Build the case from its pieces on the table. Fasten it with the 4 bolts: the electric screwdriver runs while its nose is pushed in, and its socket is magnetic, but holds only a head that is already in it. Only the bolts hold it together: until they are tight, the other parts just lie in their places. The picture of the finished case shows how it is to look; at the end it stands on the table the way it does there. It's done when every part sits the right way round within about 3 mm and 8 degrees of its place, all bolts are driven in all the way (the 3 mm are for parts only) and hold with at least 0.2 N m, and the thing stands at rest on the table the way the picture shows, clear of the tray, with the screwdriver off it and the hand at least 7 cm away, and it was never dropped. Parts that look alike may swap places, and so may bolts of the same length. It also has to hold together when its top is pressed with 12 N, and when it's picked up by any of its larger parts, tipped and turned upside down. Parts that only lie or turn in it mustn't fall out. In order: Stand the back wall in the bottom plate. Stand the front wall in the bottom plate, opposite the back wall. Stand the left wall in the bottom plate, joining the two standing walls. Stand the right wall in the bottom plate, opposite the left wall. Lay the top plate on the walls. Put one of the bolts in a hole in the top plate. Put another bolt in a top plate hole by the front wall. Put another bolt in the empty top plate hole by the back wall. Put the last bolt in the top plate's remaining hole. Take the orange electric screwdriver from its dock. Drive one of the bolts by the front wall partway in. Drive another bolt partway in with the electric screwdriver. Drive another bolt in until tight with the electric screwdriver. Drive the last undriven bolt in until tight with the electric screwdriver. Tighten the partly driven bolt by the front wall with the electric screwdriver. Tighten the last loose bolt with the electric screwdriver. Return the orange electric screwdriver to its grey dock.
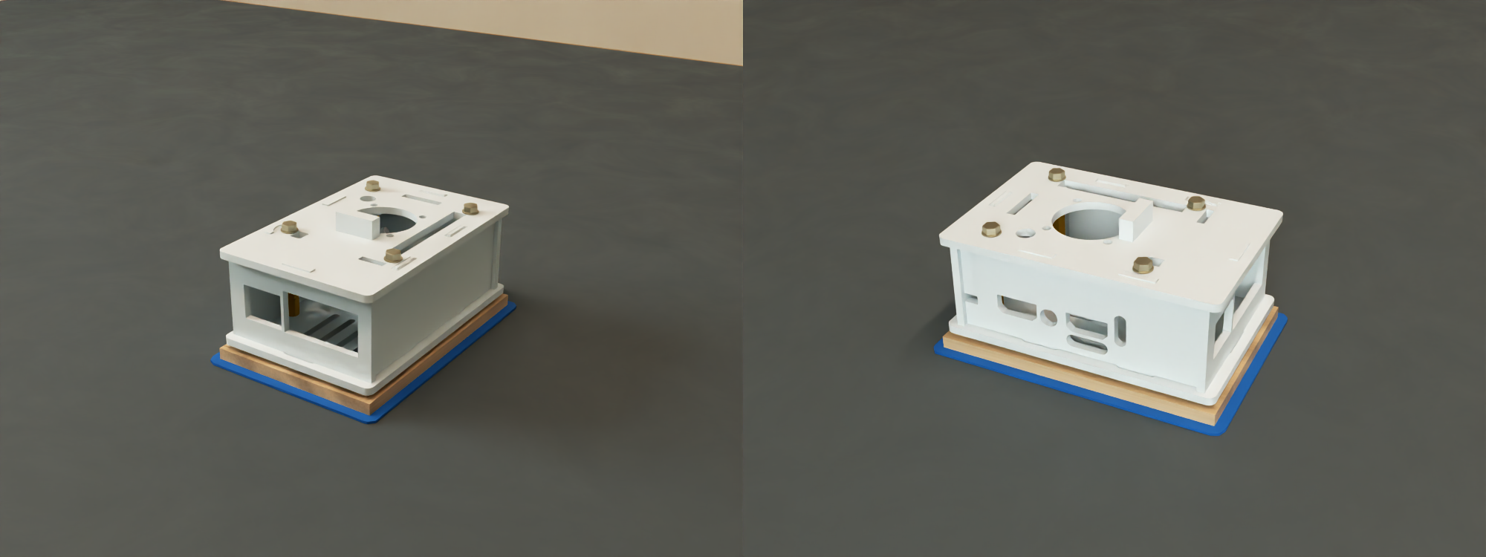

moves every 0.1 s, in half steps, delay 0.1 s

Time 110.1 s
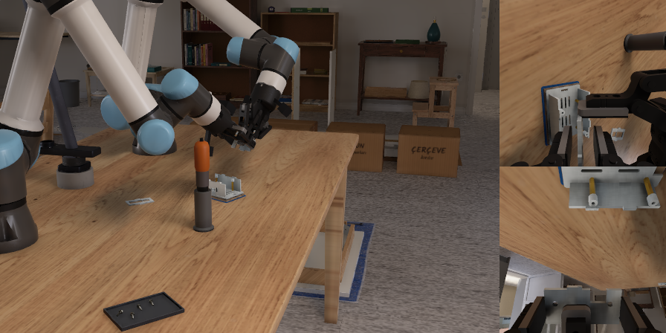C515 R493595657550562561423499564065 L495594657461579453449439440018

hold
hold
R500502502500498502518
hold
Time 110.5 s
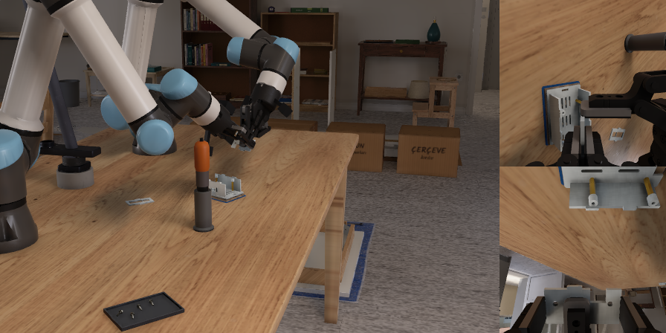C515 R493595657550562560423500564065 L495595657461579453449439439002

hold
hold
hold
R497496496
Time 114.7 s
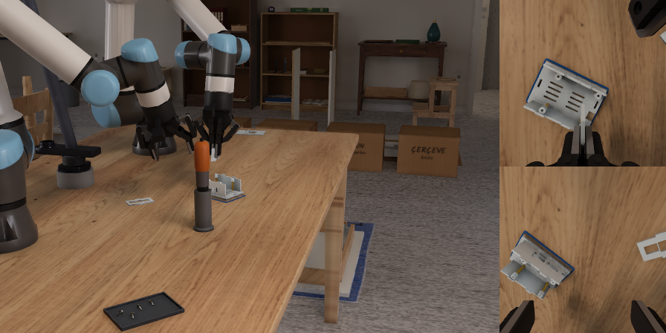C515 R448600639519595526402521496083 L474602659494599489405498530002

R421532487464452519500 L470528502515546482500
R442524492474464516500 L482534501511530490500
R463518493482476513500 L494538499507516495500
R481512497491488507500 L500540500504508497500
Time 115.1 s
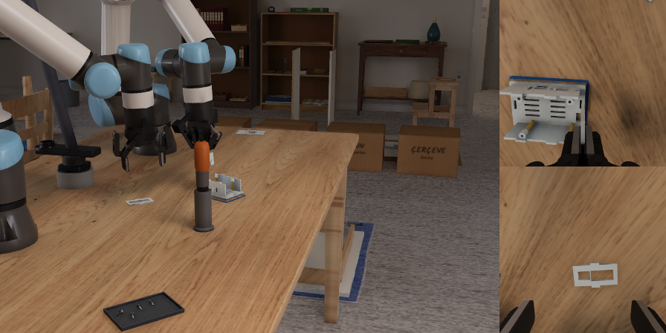C515 R430607636501600503410503457083 L467609659507600502422505563002

R492504499 L502536500
L502528502
L502518502
L500510500
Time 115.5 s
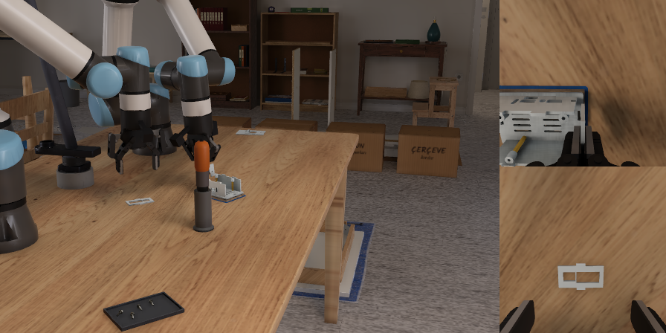C515 R428608635499600501411500454083 L467616660508600503424505565002

hold
hold
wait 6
L502502500
L504506499
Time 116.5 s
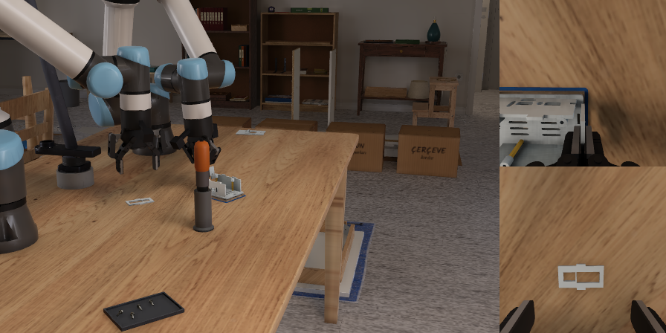C515 R428608635499600501411499454083 L467617660508600502424505565002

L506510499
L506510499500498500500
L504508499
L504506497
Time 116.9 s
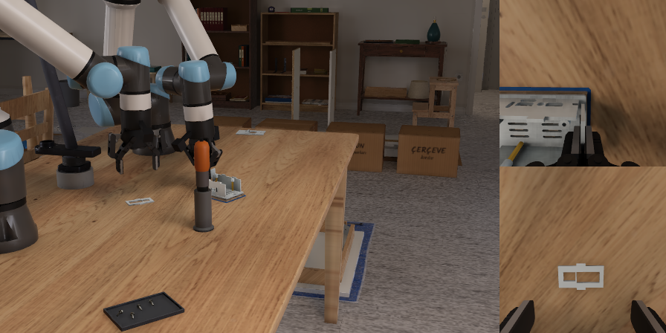C515 R428608635499600501411499454083 L469619659508600503423505564002

hold
L502502498
L502502500
L502504500
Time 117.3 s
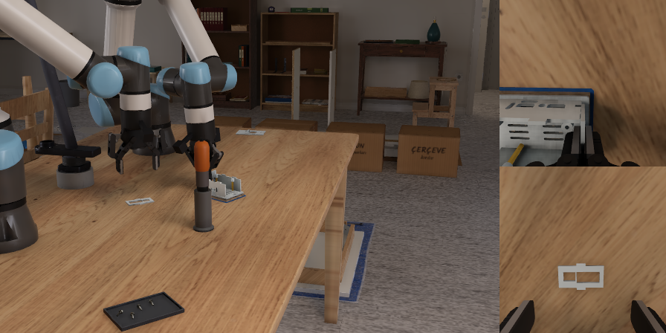C515 R428608635499600501411499454083 L469620659508600503423504564002

L500504498500500498500
L500502498
hold
hold
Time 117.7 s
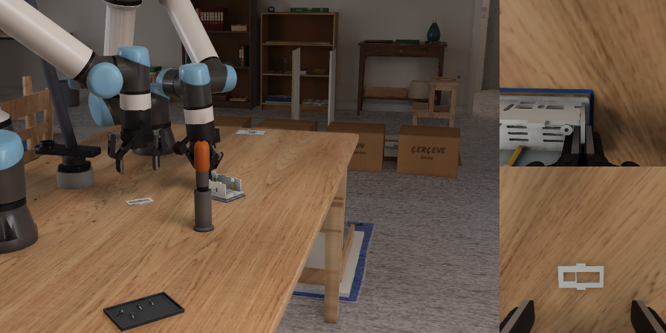C515 R428608635499600501411499454083 L469621659509600503423505564002

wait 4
L500502500
L498502500
hold
L498502498
L497502496
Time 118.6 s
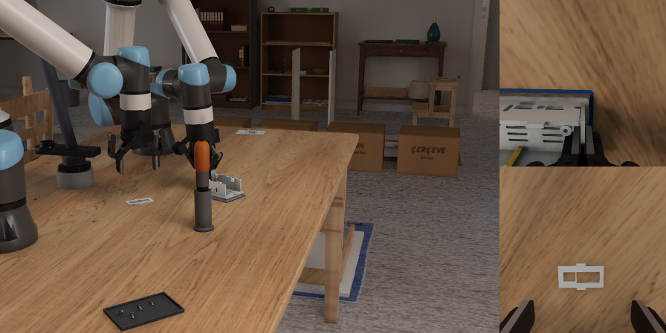C515 R428608635499600501411499454083 L469621659509600503423505564002

L497502494
L497502494
L497502496500500502500
L497502496499500504500
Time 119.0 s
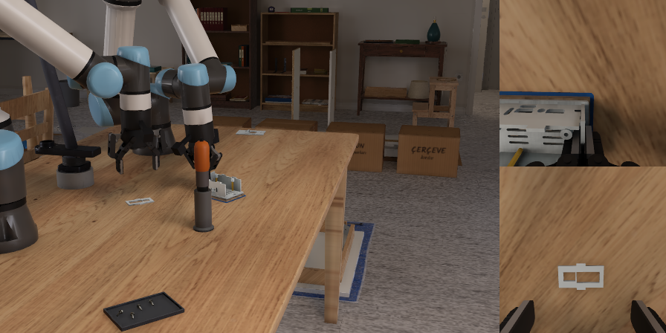C515 R428608635499600501411499454083 L468621658509600503423504564002

L500504498497500507500
L500504500495500509500
L502506502496500511500
L502506502498500510500
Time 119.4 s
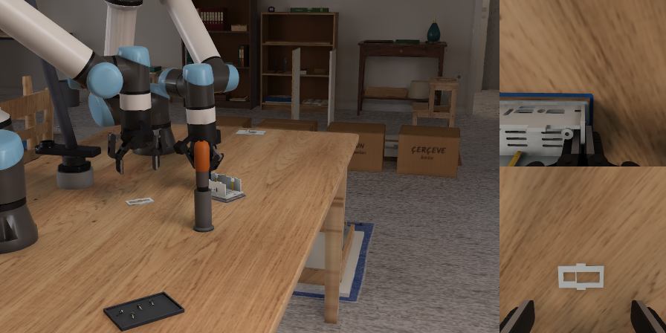C515 R428608635499600501411499454083 L469621658502600501423501564002

L502506502499500506500
L502504502
hold
hold
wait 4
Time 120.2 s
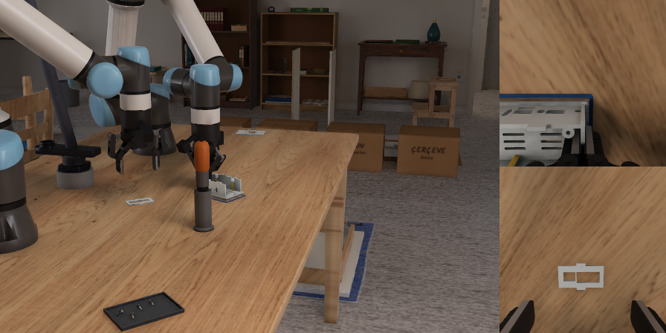C515 R428608635499600501411499454083 L469621659499600500423500564002

hold
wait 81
R500500500498500500495
R500506502
R500514502500500500500
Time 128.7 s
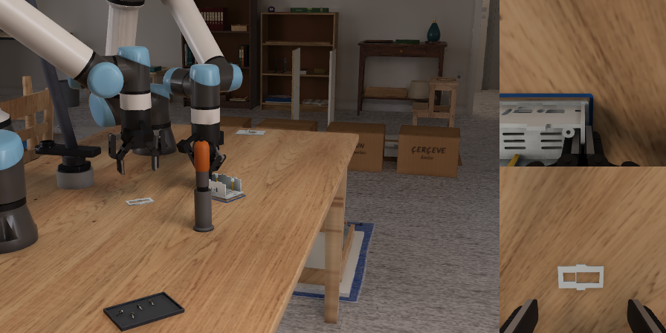C515 R428608636499600500411499454078 L469621659499600500423500564002

R499528504
R499542506
R499552506
R499554506
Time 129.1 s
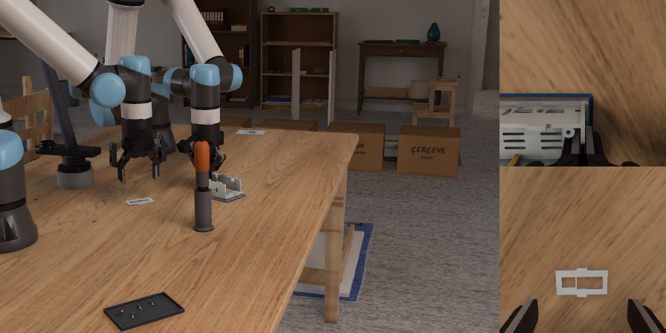C515 R428617637499600500411499454078 L469621659499600500423500564002

R499548504
R496540503
R498528502
R500520500
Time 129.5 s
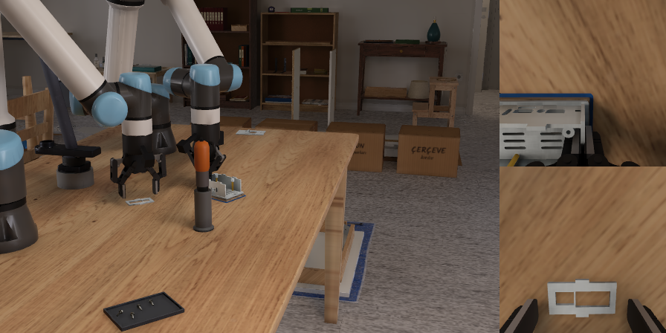C515 R427625637499600500411499454078 L469621659499600500423500564002

R500514500
R500510500
R500504500
hold
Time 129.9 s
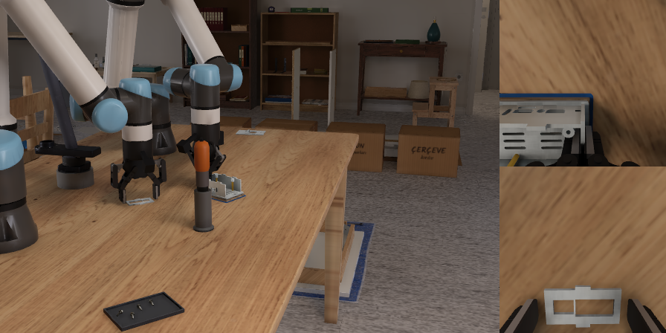C515 R427627637499600500411499454078 L469621659499600500423500564002

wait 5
R500500500500500500496
hold
R500500500500500500495
hold
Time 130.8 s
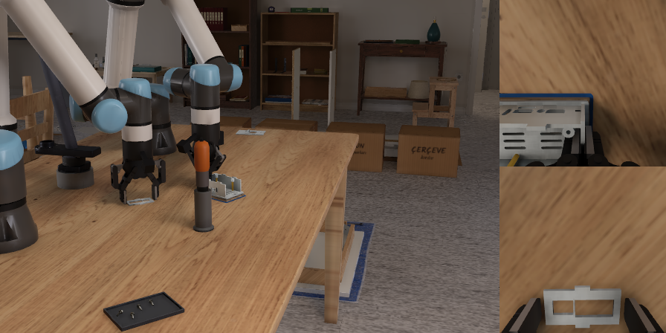C515 R427627637499600500411499454070 L469621659499600500423500564002

R500500500500500500496
hold
R500500500500500500496
hold
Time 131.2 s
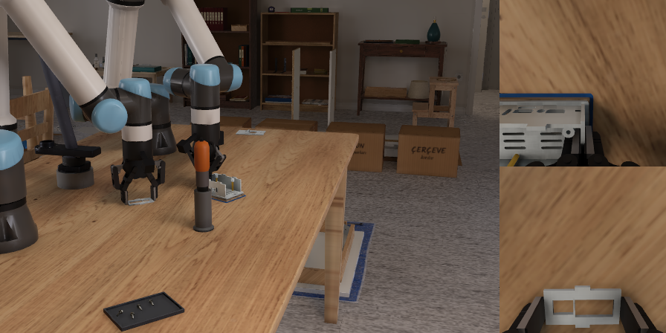C515 R427627637499600500411499454066 L469621659499600500423500564002

R500500500500500500490
hold
hold
hold
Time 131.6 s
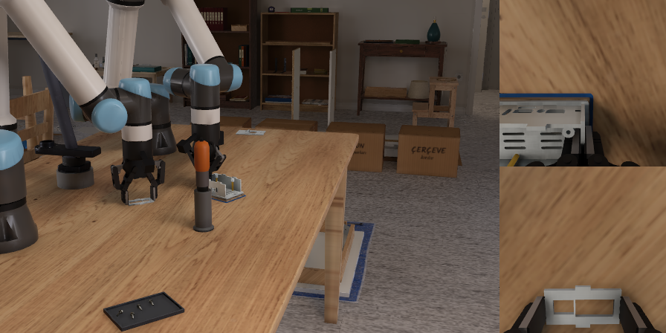C515 R427627637499600500411499454065 L469621659499600500423500564002

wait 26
L500504502502500500514
L500504502502500500505
hold
L500500500500500498500
hold
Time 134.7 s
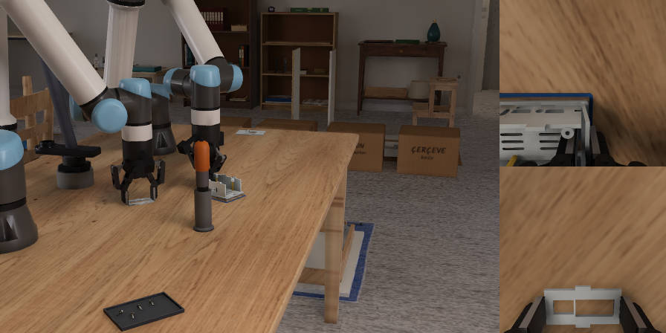C515 R427627637499600500411499454065 L469622659499600500423499564011

R500496500 L500496500
R500490500 L500490500
R504480501502502500500 L500480500
R510470502502504500500 L500472498
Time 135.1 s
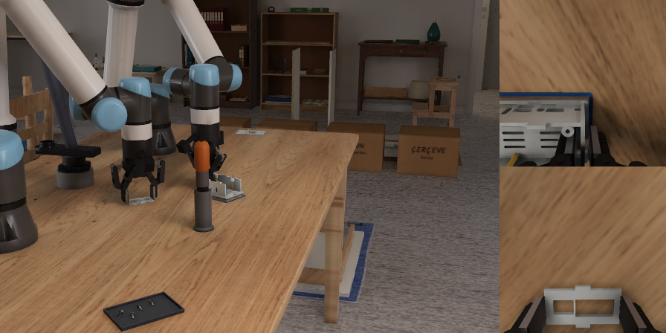C515 R427626637499600500411499454065 L469620659500600500423500564011

R521462505506510497500 L500460500498500500500
R534454511511518492500 L500452502498500502503
R553450516519528489500 L508444501497490505500
R572450520524536486500 L514442502495480507508
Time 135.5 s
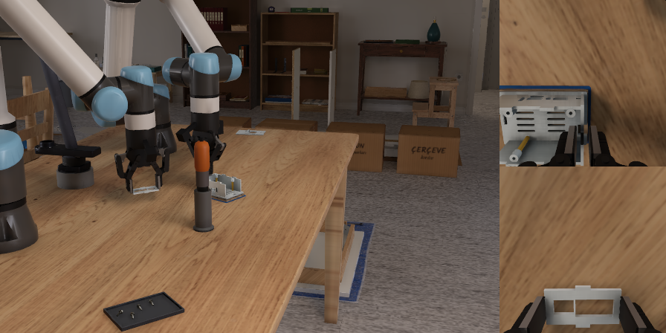C515 R433617639504600507407506464065 L469611659499600499422500563014

R580450523530540485500 L527442506492464513500
R582448524532540485500 L542444510488448518500
R585452526534542487500 L555448514487436524500
R591456525537542489500 L559450516486428530500
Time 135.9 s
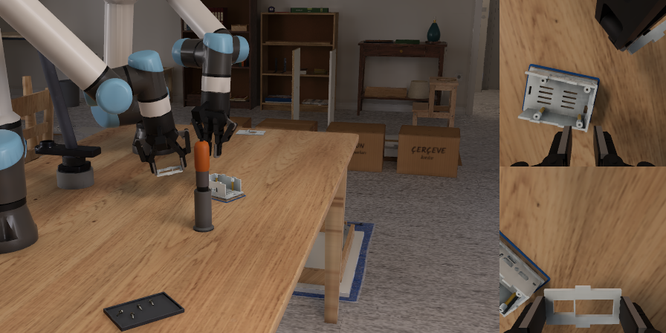C515 R451606644518595525402519496065 L476598661491599489407495536020

R595462524541542490500 L561452517489424536500
R595470526545542491500 L559456520492424540500
R597478530550542495500 L559458520494426541500
R598484532552540496500 L561456517497428545500
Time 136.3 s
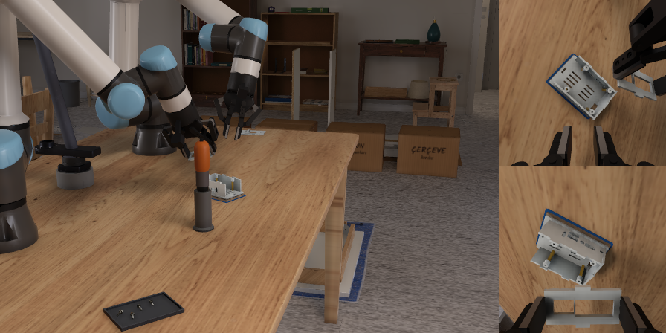C515 R469599650532585541407521529064 L488590664477594474404474489020

R589488527548534497500 L555460514499436545500
R578492523542530498500 L548468511500444542500
R559494518534522499500 L533484503501458534500
R538498511524514498500 L517502493502472526500
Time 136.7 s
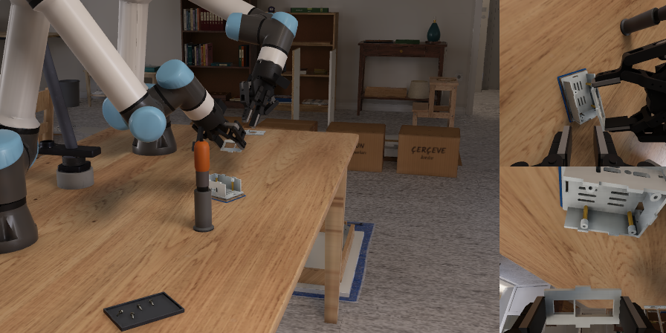C515 R490595656546567558420504560065 L500580668465583456438444445020

R519500505512506498500 L500518486500484514500
R507502503504502499500 L489526483499494506500
L488522488
L491518491
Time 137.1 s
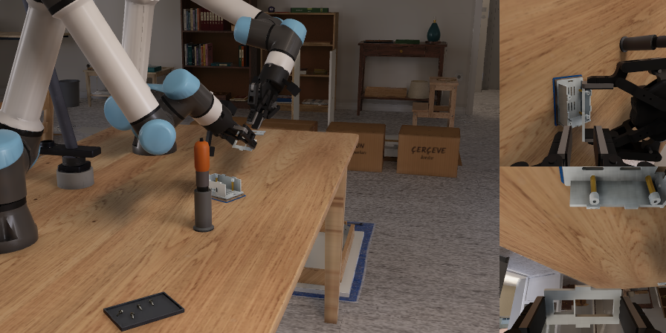C515 R494595657549562561423499563065 L500584665461579452450439439020

L493510495
L498504498
hold
hold
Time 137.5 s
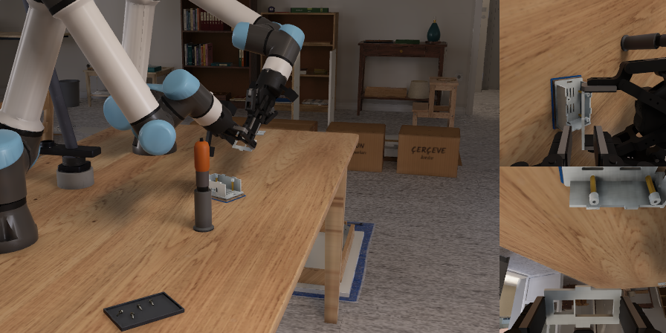C515 R494595657549562561423499563065 L499586664461579452449439439020

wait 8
L500502500
L497504496
L495510493
L492516489
L488522486
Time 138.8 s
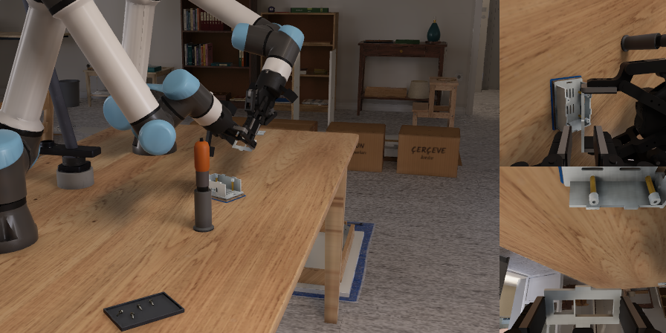C515 R494595657549562561423499563065 L499588663461579452449439439020

L485524482
L487524482
L488522486
L488518490
